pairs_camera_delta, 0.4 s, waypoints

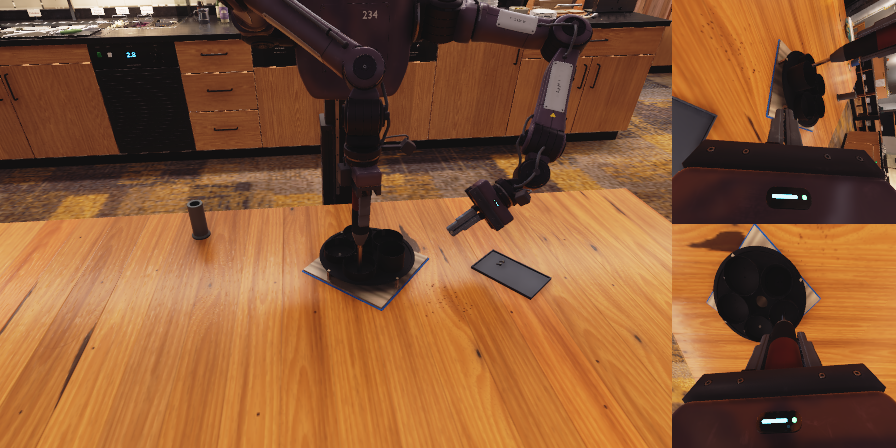R 51 -20 895, 1 83 56, 20 54 -82, 37. L 270 13 1004, -80 59 11, -59 -80 -8, 2. Base. Camera 1420, -1 -83 -55

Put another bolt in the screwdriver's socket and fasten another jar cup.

R: position x=+0 y=+3 z=+2 rotation rx=+0.0 ry=+0.2 rz=-0.1 grip=-10 | L: position x=-22 y=-14 z=+10 rotation rx=-30.5 ry=+12.6 rz=+9.8 grip=-2 | base forward=+0 left=+0 turn_left=+0.0
